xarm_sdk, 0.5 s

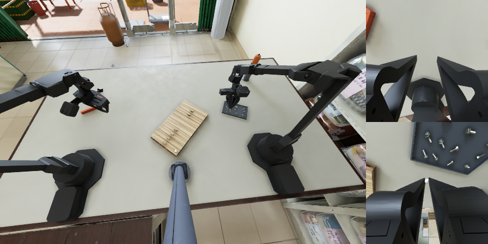R 314 -319 65, -47 5 -88, -7 -100 -3, 6. L 300 341 145, 0 1 -100, -49 -87 -1, 34. Head -6 60. Camera -94 -7 652, 50 -5 -87, -10 -100 0
right.set_servo_cartesian([313.5, -319.0, 65.0, -178.3, 28.2, -3.0])
right.set_gripper_position(78)
left.set_servo_cartesian([300.3, 341.4, 145.4, -179.7, 0.2, -29.4])
left.set_gripper_position(434)
head.move(-5.6, 60.0)

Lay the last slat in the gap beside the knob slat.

right.set_servo_cartesian([285.4, -212.0, 66.3, -177.2, 17.0, 17.7])
right.set_gripper_position(22)
left.set_gripper_position(430)
